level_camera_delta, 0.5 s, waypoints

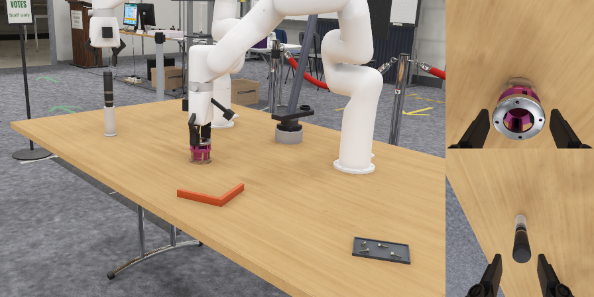R -411 235 1818, 0 100 -1, 91 0 41, 50. L -61 431 1530, 0 100 0, -35 0 -94, 80. Camera 510, 1 29 96, 100 -2 0

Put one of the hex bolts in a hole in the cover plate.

R500500500 L515462477500484500460
